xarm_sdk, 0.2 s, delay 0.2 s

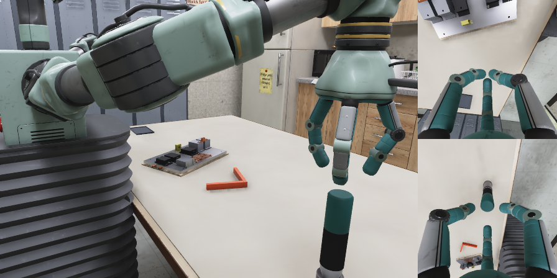R 345 -678 275, 1 1 -100, -87 49 0, 52, tips 0 -34 146, 29 17 147, -29 17 147. L 414 297 210, 0 0 -100, -75 -67 0, 8, tips 0 12 147, 10 -6 146, -11 -6 146. Base. Camera -10 -928 421, 48 83 -27, 87 -50 1
right.set_servo_cartesian([345.0, -677.9, 274.9, -179.9, 0.9, -119.6])
right.set_gripper_position(308)
right.move_thumb(0.0, -33.8, 146.4)
right.move_index(29.1, 16.8, 146.6)
right.move_middle(-29.3, 17.1, 146.7)
left.set_servo_cartesian([414.3, 297.2, 210.0, 179.8, -0.1, -48.3])
left.set_gripper_position(47)
left.move_thumb(0.0, 11.6, 146.5)
left.move_index(10.2, -6.0, 146.3)
left.move_middle(-10.8, -6.1, 146.2)
base.move(0.0, 0.0, 0.0)

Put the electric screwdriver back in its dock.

right.set_servo_cartesian([345.4, -677.0, 278.7, -180.0, 0.9, -119.6])
right.set_gripper_position(307)
right.move_thumb(0.0, -34.0, 146.3)
right.move_index(29.1, 17.0, 146.6)
right.move_middle(-28.8, 17.0, 146.7)
left.set_servo_cartesian([414.3, 297.1, 210.0, 179.8, -0.1, -48.3])
left.set_gripper_position(45)
left.move_thumb(0.0, 12.1, 146.7)
left.move_index(9.9, -6.1, 146.3)
left.move_middle(-10.9, -6.0, 146.2)
